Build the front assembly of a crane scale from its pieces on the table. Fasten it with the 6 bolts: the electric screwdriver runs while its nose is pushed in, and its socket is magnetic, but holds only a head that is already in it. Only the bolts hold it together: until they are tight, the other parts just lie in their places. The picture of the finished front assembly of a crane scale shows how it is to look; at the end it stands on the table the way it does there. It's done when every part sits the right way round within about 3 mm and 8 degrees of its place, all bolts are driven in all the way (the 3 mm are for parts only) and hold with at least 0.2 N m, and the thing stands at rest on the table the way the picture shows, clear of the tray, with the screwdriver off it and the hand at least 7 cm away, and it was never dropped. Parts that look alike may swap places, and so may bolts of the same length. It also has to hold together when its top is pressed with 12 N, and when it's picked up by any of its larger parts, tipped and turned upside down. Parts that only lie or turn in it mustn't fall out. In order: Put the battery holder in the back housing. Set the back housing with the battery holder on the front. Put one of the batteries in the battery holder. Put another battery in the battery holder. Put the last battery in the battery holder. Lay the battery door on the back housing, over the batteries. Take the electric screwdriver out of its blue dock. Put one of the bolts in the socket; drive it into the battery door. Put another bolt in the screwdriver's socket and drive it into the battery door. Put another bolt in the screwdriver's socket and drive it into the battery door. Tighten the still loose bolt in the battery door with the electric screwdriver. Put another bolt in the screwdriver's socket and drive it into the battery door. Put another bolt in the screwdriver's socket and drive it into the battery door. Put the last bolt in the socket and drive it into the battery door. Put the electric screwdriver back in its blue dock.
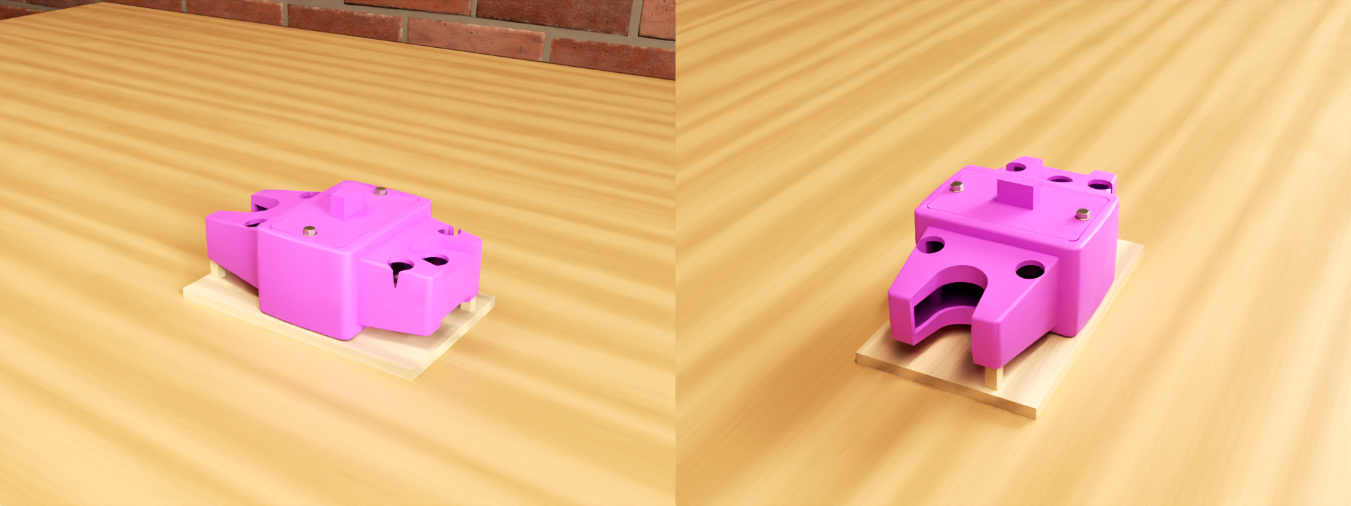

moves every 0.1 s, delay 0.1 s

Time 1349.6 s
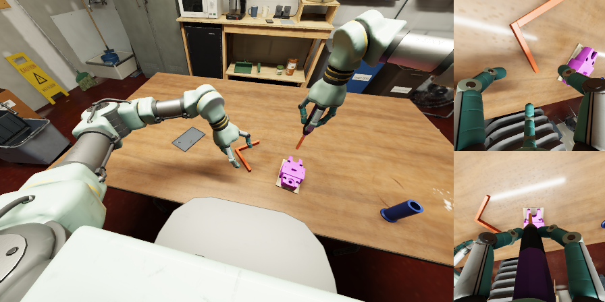C551 R571584348500600500555500417026t500481645i520512645m483510645e612525290 L509616342538592492582470548092t500559647i545474647m455474647e419568330

Rt501524486 L450502533503503511500t500488499i484509497m517510497
Rt501524486 L450502532503503511500t500478496i470517491m530517491
Rt501524486 L450502531503503511500t500475495i470517490m529517490
Rt501524486 L449502530504503511500t500471491i471517479m528516479
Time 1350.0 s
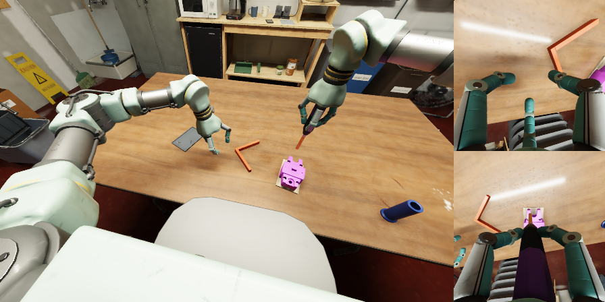C551 R571584348500600500555500417026t500481645i520512645m483510645e612525290 L490617354525597495587480544046t500538645i524486642m477487642e412560328

Rt501524486 L449505530503503511500t500485495i484509481m516509481
Rt501524486 L450510530503504511500t500505498i511494497m490494497
Rt501524486 L453515530503503510500t500516498i510493504m490493504
Rt501524486i467478473 L458520530503503510500t500507493
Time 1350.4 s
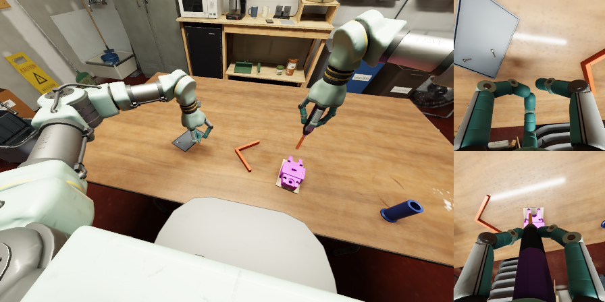C551 R571584348500600500555500417026t500481645i520512645m483510645e612525290 L470620366511599498591491539016t500523640i511494628m489494628e407556327

Rt501524486 L466523525503503509500t500496493i500500502m500500503
Rt501524486m529486480 L475525517502502507500t500491496
Rt501524486i466479473 L485522508
R500497498t501524486 L492516502501500502500t500493500
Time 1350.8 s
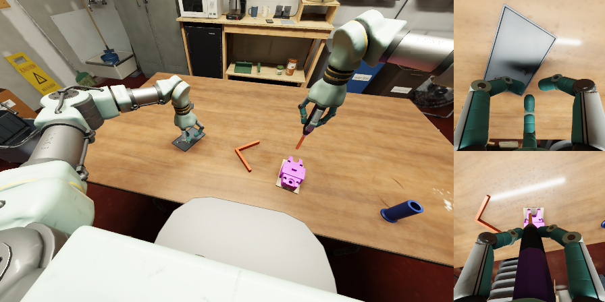C551 R571584348500600500555500417026t500481645i521511645m483510645e612525290 L458629375501600500593499537022t500524633i515492632m486492633e407557326

Rt501524486 L497509499t500494500
Rt501524486 Lt500495500
Rt501524486 Lt500499499i497501499m502501499
Rt501524486 Lt500499500i500500501m500500499
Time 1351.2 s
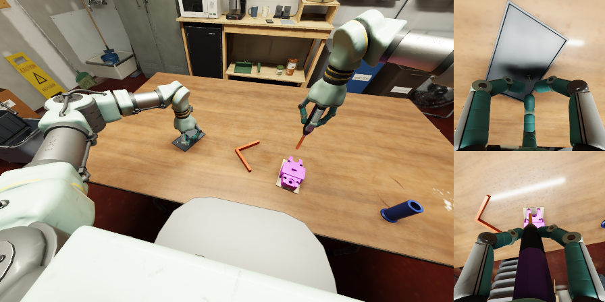C551 R571584348500600500555500417026t500481645i520511645m483510645e612525290 L457633375500600500593500537016t500517633i513492632m487492633e407559326

Rt501524486 Lt500499500m499500500
Rt501524486 Lm499499500
Rt501524486
Rt501524486
Rt501524486
Rt501524486
Rt501524486m529487480
Rt501524486
Rt501524486
Rt501524486i466478473
Rt501524486
Rt501524486
Rt501524486
Rt501524486
Rt501524486
Rt501524486 L500500499500499500500
Rt501524486 L500502500500496500500
Rt501524486m529487481 L500504500500493500500
Rt501524486 L501505500500491500500
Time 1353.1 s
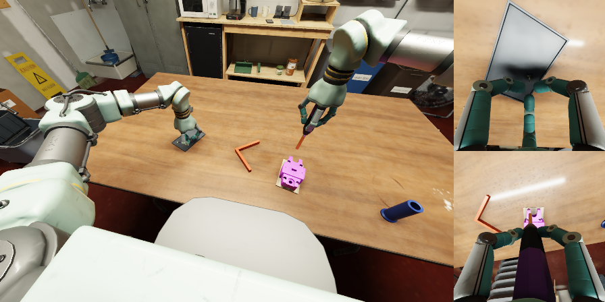C551 R571584348500600500555500417026t500481645i520511645m483510645e612525290 L457633375500600500592500538016t500516633i514492633m486492632e407559326

Rt501524486 L501506500500491500500
Rt501524486 L501505501500491500500
Rt501524486 L500505501501493500500
Rt501524486 L500505500501495500500
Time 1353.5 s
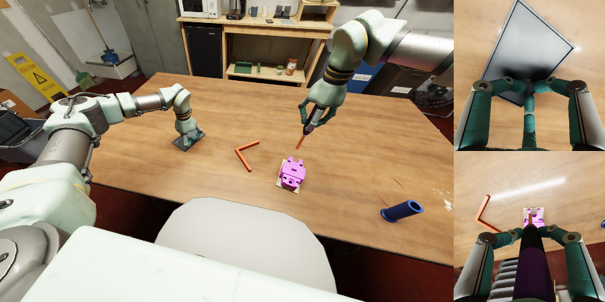C551 R571584348500600500555500417026t500481645i520511645m483510645e612525290 L457636376500600500587500548016t500516633i514492633m486492632e408561327

Rt501524486 L500505498
Rt501524486 L500504498
Rt501524486 L500504498500500500500
Rt501524486 L500504499
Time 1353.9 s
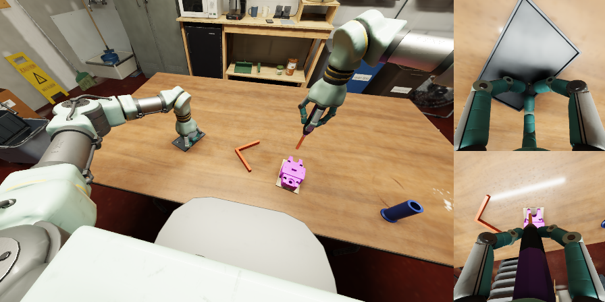C551 R571584348500600500555500417026t500481645i520511645m483510645e612525290 L457638376500600501585500552016t500516633i514492633m486492632e408563326

Rt501524486 L500504499
Rt501524486 L500498499
Rt501524486 L500498498m499501502
Rt501524486
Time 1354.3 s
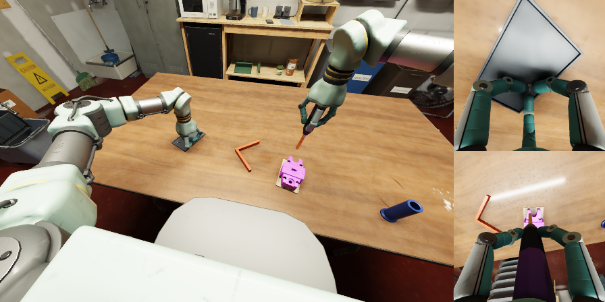C551 R571584348500600500555500417026t500481645i520511645m483510645e612525290 L457639376500600501585500552015t500516633i514492633m487492631e409563327

Rt501524486
Rt501524486
Rt501524486 Lm498500501
Rt501524486
Rt501524486
Rt501524486
Rt501524486
Rt501524486 L501500499
Rt501524486i466478472 Lm497500502
Rt502524486 L501501499
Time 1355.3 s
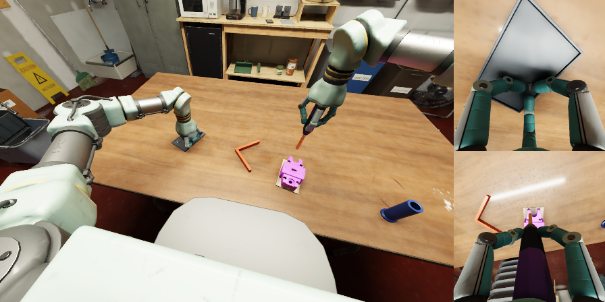C551 R571584348500600500555500417026t500481645i520511645m483510645e612525290 L457639376500600500585500552015t500516633i514492633m487492632e409563326

Rt502524486 Lt500499499i498501499m500501500
Rt502524486 Lt500497498i495503497m503503498
Rt502524486 Lt500495498i494504496m505504497
Rt502524486 L500501499t500495497i493504495m506504496
Rt502524486 Lt500496498i495503497
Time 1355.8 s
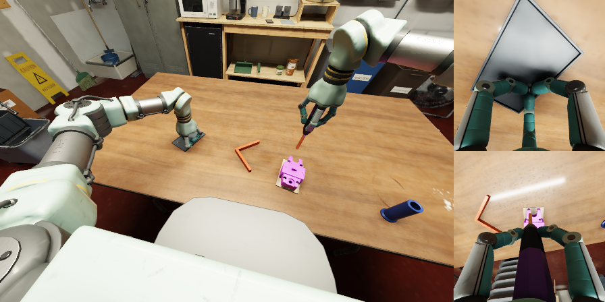C551 R571584348500600500555500417026t500481645i520511645m483510645e612525290 L457639376500600500585500552007t500512631i509495630m491494630e409563327

Rt502524486 Lt500497499m503502499
Rt502524486 L500500498t500499500i499500500m501501500
Rt502524486 Lt500498499i497501499m503502499
Rt502524486m528487481 L500501499
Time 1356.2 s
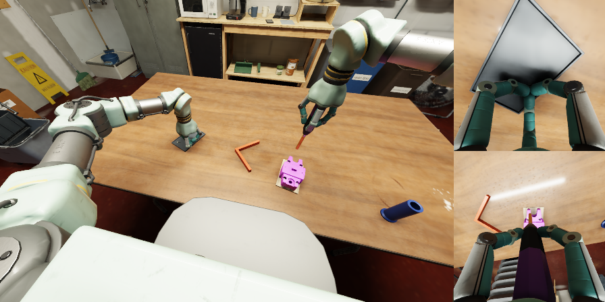C551 R571584348500600500555500417026t500481645i520511645m483510645e612525290 L457640376500600500585500552002t500510630i507496629m493496629e409564327

Rt502524486 Lt500497499m503502499
Rt502524486 Li497501499
Rt502524486 Lt500499500i498502499m502501500
Rt502524486 L500502499t500500501i499501500
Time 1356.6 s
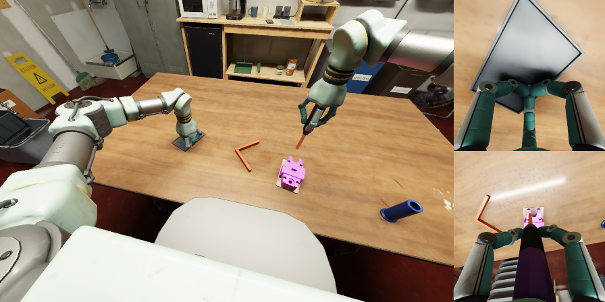C551 R571584348500600500555500417026t500481645i520511645m483510645e612525290 L457640376500600500585500552000t500509630i507496630m493496629e409564327

Rt502524486
Rt502524486 L499501499
Rt502524486 Lt500499500i498501499
Rt502524486
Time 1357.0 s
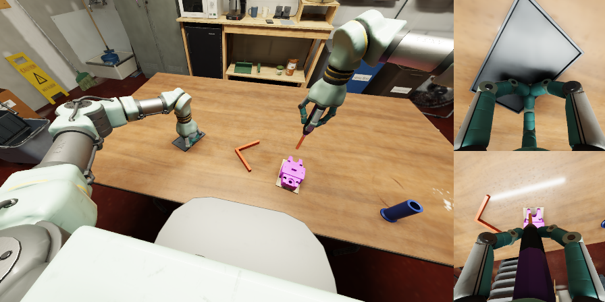C551 R571584348500600500555500417026t500481645i520511645m483510645e612525290 L457640376500600500585500552001t500509630i507496630m493496629e409564327

Rt502524486
Rt502524486
Rt502524486
Rt502524486
Rt502524486
Rt502524486
Rt502524486
Rt502524486
Rt502524486
Rt502524486
Rt502524486
Rt502524486 Le504497502
Rt502524486 Lm502501499
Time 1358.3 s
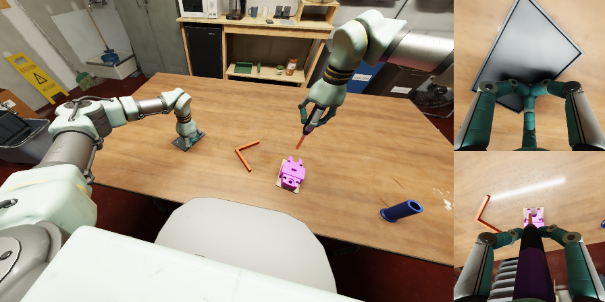C551 R571584348500600500555500417026t500481645i520511645m483510645e612525290 L457640376500600500585500552000t500509631i507496631m493496630e409564327

Rt502524486
Rt502524486 L500501499
Rt502524487m528487482
Rt502524487 L499499499
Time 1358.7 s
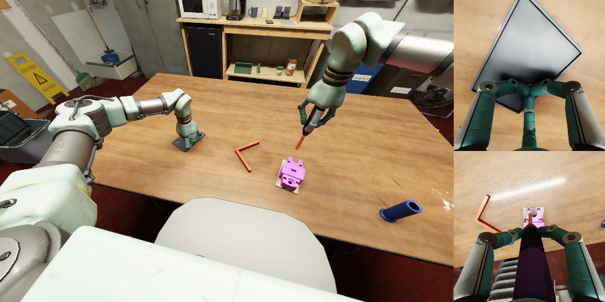C551 R568585349500600500554500416026t500481645i520511645m483510645e608526291 L454641380500600500586500551000t500509631i507496631m493496629e406564331

Rt502524487 L499498499
Rt502524487 L499497499
Rt502524487 L499496499
Rt502524487 L499495499m502501500
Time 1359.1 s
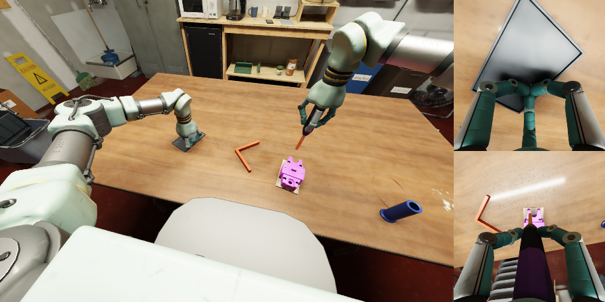C551 R568585349500600500554500416026t500481645i520511645m483510645e608526291 L454641379500600500586500551000t500509631i507496631m493496630e406563331

Rt502524487
Rt502524487
Rt502524487 L501496499t500498500i497501499
Rt502524487 L501492499
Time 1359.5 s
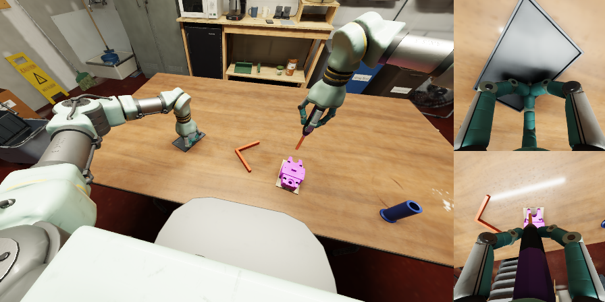C551 R568585349500600500554500416026t500481645i520511645m483510645e609526291 L454640379500600500586500551000t500509631i507496631m494496630e405563331

Rt502524487 L502487498
Rt502524486 L501484498i497502498
Rt502524486 L501483499t500498499m503502499
Rt502524487 L500486500
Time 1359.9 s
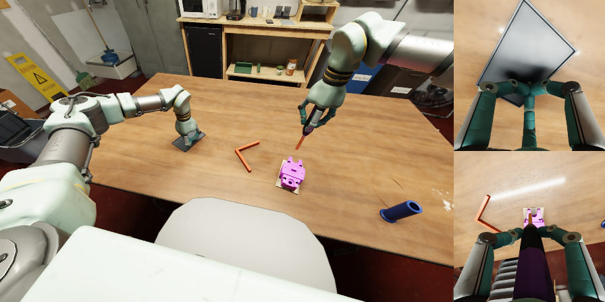C551 R568585349500600500554500416026t500481645i520511645m483510645e609526290 L455637379500600501586500551000t500508631i507496631m494496631e405561331

Rt502524487 Li496502498
Rt502524487
Rt502524486
Rt502524486 Lt500497499
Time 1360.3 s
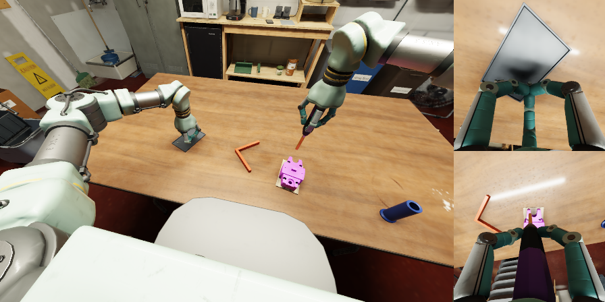C551 R568585349500600500554500416026t500481645i520511645m483510645e609526291 L455634380500600500586500551000t500508632i507496632m494496631e405559331

Rt502524486
Rt502524487
Rt502524486
Rt502524486 Li496503497
Rt502524486 Lt500497498
Rt502524486
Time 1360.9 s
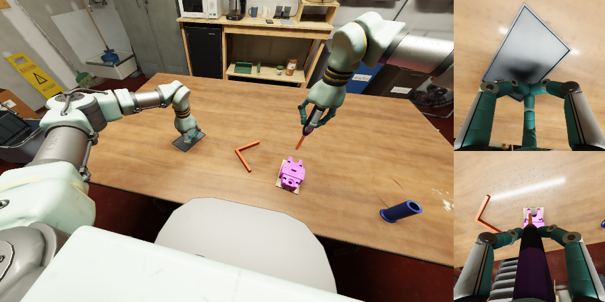C551 R568585349500600500554500416026t500481645i520511645m483510645e608526291 L455634380500600500586500551000t500508632i507496632m494496632e405559331

Rt502524486m528488482
Rt502524486
Rt502524486
Rt502524486
Rt502524486
Rt502524486
Rt502524486
Rt502524486 Lt500499499i498501499m502501499
Rt502524487 Lt500501500i499500500m501500500
Rt502524487 Lt500502500i502499500m498499500
Rt502524487 Lt500507500i507496500m493496500
Rt502524486 Lm493496500
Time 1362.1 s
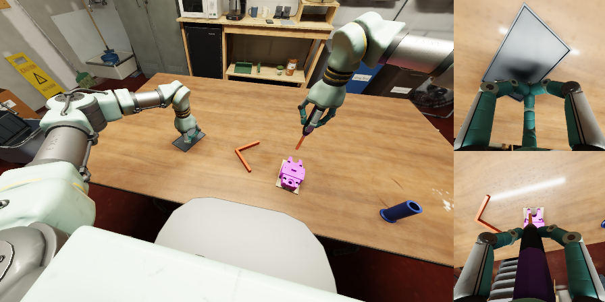C551 R568585349500600500554500416026t500481645i520511645m483510645e609526291 L455634380500600500586500551001t500509632i507496633m493496632e405559331

Rt502524486 Lt500505500
Rt502524487
Rt502524487
Rt502524487
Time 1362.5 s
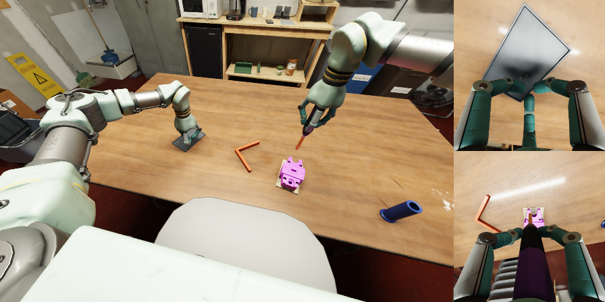C551 R568585349500600500554500416026t500481645i520511645m483510645e609526291 L455634380500600500586500551015t500515632i514492632m487492632e405559331

Rt502524487
Rt502524487
Rt502524487
Rt502524487m527488483
Rt502524487
Rt502524486
Rt502524486
Rt502524486
Rt502524486
Rt502524487
Rt502524487
Rt502524487
Rt502524486
Rt502524486i465478471
Rt502524487
Rt502524487
Rt502524487i466479472
Rt502524487
Rt502524487
Rt502524487i466478472
Rt502524487
Rt502524487
Rt502524487
Rt502524487
Rt502524487 L500498499500503500500
Rt502524487 L499498499500508500500
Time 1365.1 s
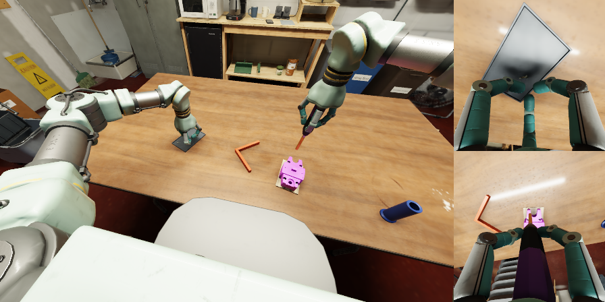C551 R568585349500600500554500416026t500481645i520511645m483510645e609526291 L455634380500600500586500551015t500515632i514492632m486492632e405559331

Rt502524487 L498498499500517500500
Rt502524487 L496499499500525500500
Rt502524487 L496499500500532500500
Rt502524487 L496499500500536500500
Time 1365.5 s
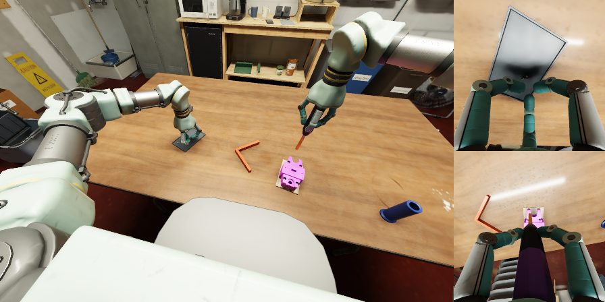C551 R568585349500600500554500416026t500481645i520511645m483510645e609526290 L454634380500600500596500529015t500515632i514492632m486492632e405558331

Rt502524487 L496499500500537500500
Rt502524487 L496499500500538500500
Rt502524487 L496499501500538500500
Rt502524487 L495499500500538500500
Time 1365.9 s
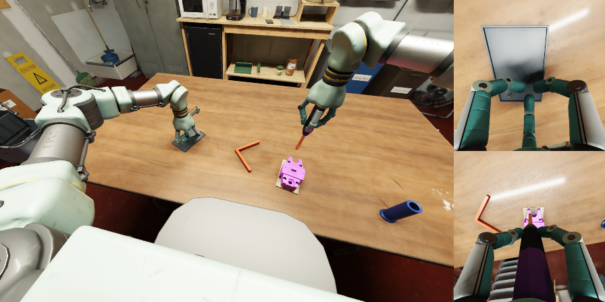C551 R568585349500600500554500416026t500481645i520511645m483510645e609526290 L452634380500600500598500481015t500515632i514492632m486492632e404557331

Rt502524487 L495499500500536500500
Rt502524487 L495498500500534499500
Rt502524487 L497498500500528499500
Rt502524486 L498499499500521500500
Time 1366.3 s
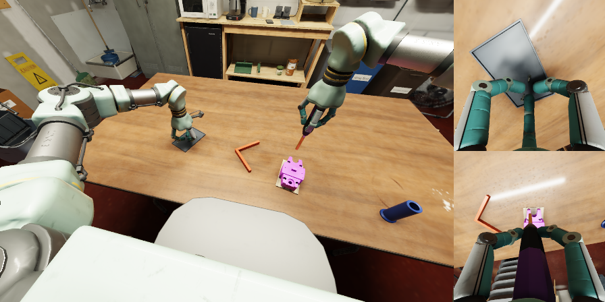C551 R568585349500600500554500416026t500481645i520511645m483510645e609526290 L450634381501600500580499440015t500515632i514492632m486492632e404555331

Rt502524486 L499499499501513500500
Rt502524487
Rt502524487
Rt502524487
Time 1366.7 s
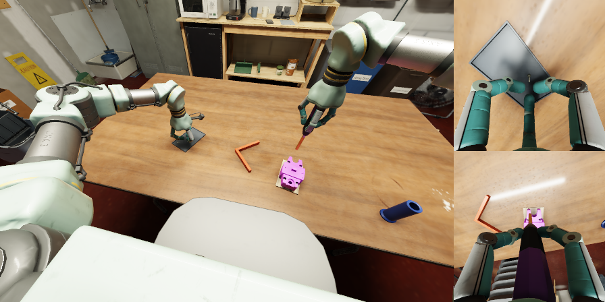C551 R568585349500600500554500416026t500481645i520511645m483510645e609526290 L450634381501600500570500428015t500515632i514492632m486492632e403554331

Rt502524486
Rt502524486
Rt502524487
Rt502524487
Rt502524487
Rt502524486
Rt502524486
Rt502524486
Rt502524487
Rt502524487
Rt502524487
Rt502524486
Rt502524487
Rt502524487
Rt502524487
Rt502524487 L500500499
Rt502524487 L500503499
Rt502524487 L501505499
Rt502524487 L501506499500499501500
Rt502524487 L500506499
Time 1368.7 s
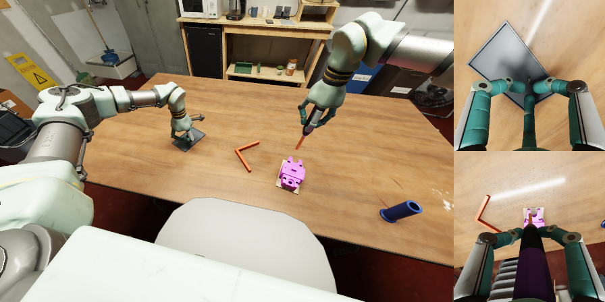C551 R568585349500600500554500416026t500481645i520511645m483510645e609526291 L450636381501600500570500428015t500515632i514492632m486492632e404555331

Rt502524487 L499506499
Rt502524487 L499505499
Rt502524487 L500505499
Rt502524487 L500504499
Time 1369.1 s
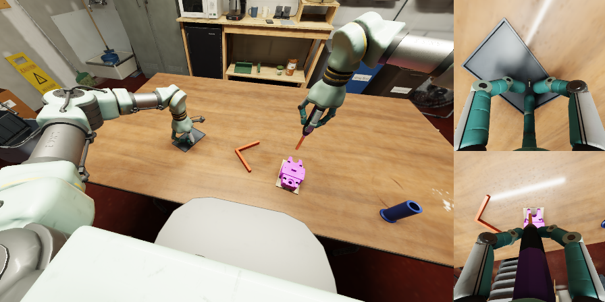C551 R568585349500600500554500416026t500481645i520511645m483510645e609526290 L450639381500600500570500429015t500515632i514492632m486492632e405557331

Rt502524487 L500504499
Rt502524487 L500503499
Rt502524487 L500504499
Rt502524487m526488484 L500504498
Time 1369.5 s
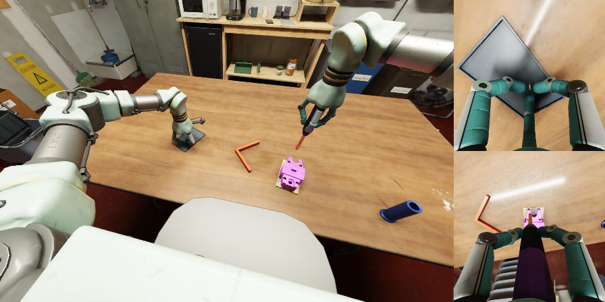C551 R568585349500600500554500416026t500481645i520511645m483510645e609526290 L450641381500600500570500429015t500515632i514492632m486492632e405558331

Rt502524487 L500498498m500500501
Rt502524487 Lt500501501
Rt502524486i466478471 L500498499
Rt502524486
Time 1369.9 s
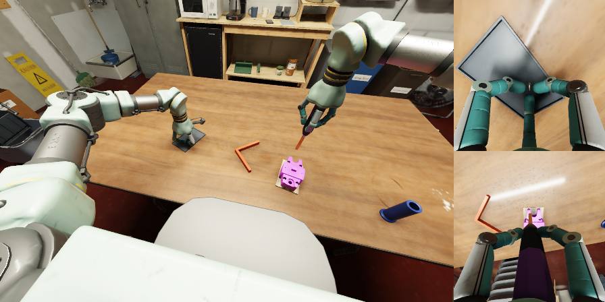C551 R568585349500600500554500416026t500481645i520511645m482510645e608526291 L450641381500600500570500429015t500516632i514492632m486492632e405558332

Rt502524486
Rt502524486i466478472
Rt502524486 Lm499500500
Rt502524487
Rt502524487
Rt502524487
Rt502524487m527489484 L500500498
Rt502524487
Rt502524486 L500501499t500501501
Rt502524486
Rt502524486 Lt500498499i497502498m503501498
Rt502524486 Lt500496498i494503497m506503497
Rt502524486 Lt500495497i493504496m507504496
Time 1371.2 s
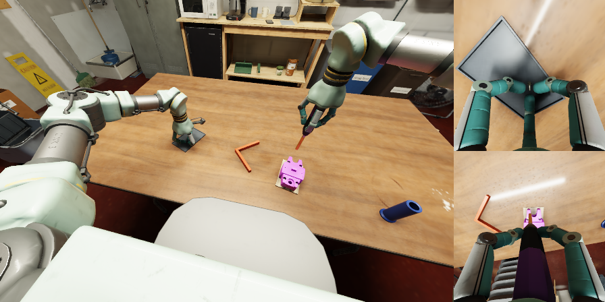C551 R568585349500600500554500416026t500481645i520511645m482510645e608526291 L450641382500600500570500429014t500515632i513493631m487493631e405558332

Rt502524486
Rt502524486 L500500498t500502503i503498503m497498503
Rt502524486 L500500498t500504503i504498503m497498503
Rt502524486 L500500498t500501502i501500502m500499502
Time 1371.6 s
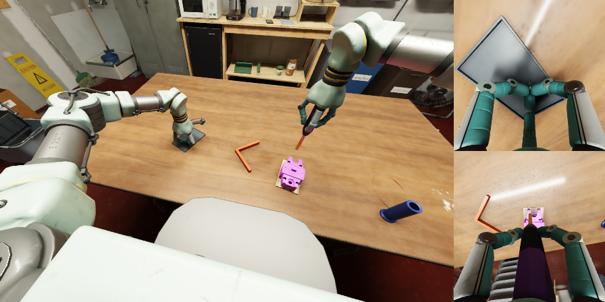C551 R568585349500600500554500416026t500481645i520511645m482510645e608526291 L450641381500600500570500429005t500511630i509495630m491495630e405559331

Rt502524486 L500501498t500502502i502499502m498499502
Rt502524486 Lt500499501i499501500m501501500
Rt502524486 Lt500497499i496502498m504502498
Rt502524486 Lt500496499i495503497m505503497
Rt502524486 Lt500497499i495503497m505503497
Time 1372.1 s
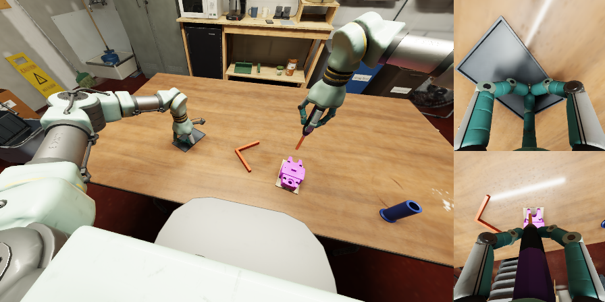C551 R568585349500600500554500416026t500481645i520511645m482510645e608526291 L450641381500600500570500429003t500510630i508495630m492495630e405559332

Rt502524486 Lt500498500
Rt502524486 L500501499t500500501i498501500m501500500
Rt502524486
Rt502524486
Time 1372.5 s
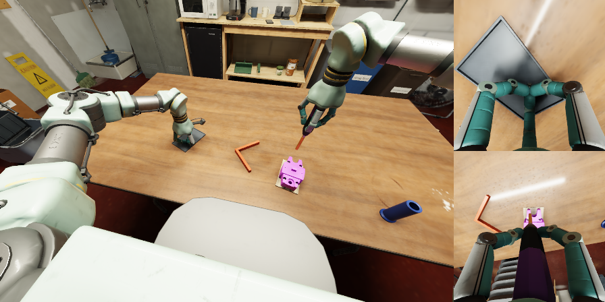C551 R568585349500600500554500416026t500481645i520511645m482510645e608526291 L450641382500600500570500429001t500509630i507496630m493496630e405559332

Rt502524486 Lm502501500
Rt502524486
Rt502524486 Lt500499501
Rt502524486 Lt500499500
Rt502524486 L500501498
Rt502524486 Li498501499
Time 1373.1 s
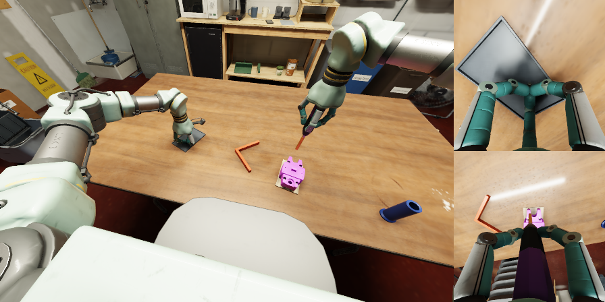C551 R568585350500600500554500416026t500481645i520511645m482510645e608526291 L450641382500600500570500429001t500509630i507496630m493496630e405559332

Rt502524486
Rt502524486
Rt502524486
Rt502524486
Rt502524486
Rt502524486
Rt502524486
Rt502524486
Rt502524486 L499500499
Rt502524486
Rt502524486 L500498499
Rt502524486 L500497499
Rt502524486 L500496499
Rt502524486 L500496499m503501499
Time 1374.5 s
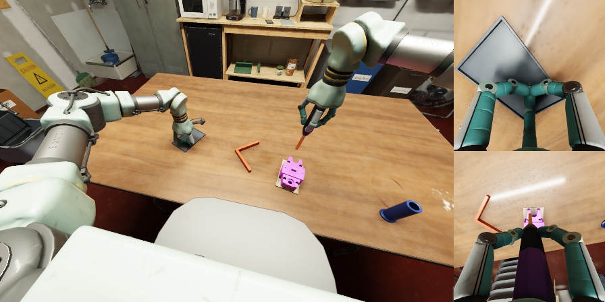C551 R568585349500600500554500416026t500481645i520511645m482510645e608526291 L450641382500600500570500429001t500509631i507496631m493497631e405558332

Rt502524486 L500496499i497501499
Rt502524486
Rt502524486m527489483 L500497499t500498500
Rt502524486 L500496499
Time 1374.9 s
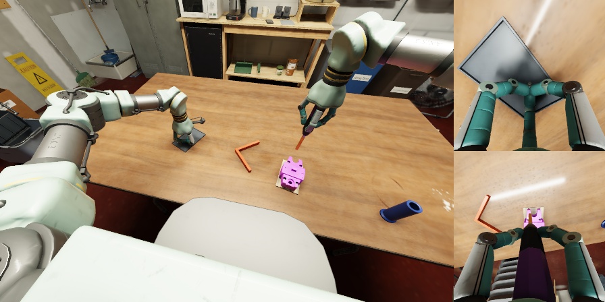C551 R568585349500600500554500416026t500481645i520511645m482510645e609526290 L450640382500600500570500429001t500509631i507496631m493497631e405558331

Rt502524487 L500493499
Rt502524487i467478473 L500490498t500498499i497502498
Rt502524487 L500486498
Rt502524486 L500484498
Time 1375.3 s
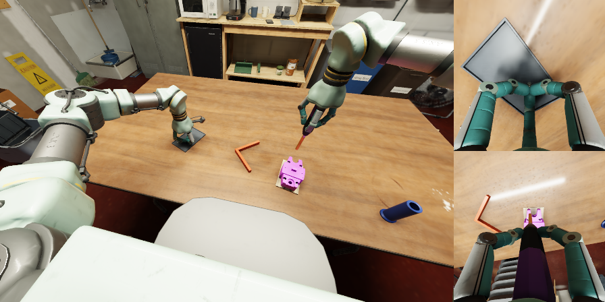C551 R568585349500600500554500416026t500481645i520511645m483510645e609526290 L450638382500600500570500429000t500508631i507496631m493496631e405556331

Rt502524486i466478472 L500485499
Rt502524486
Rt502524487 L500496499
Rt502524487i467478473
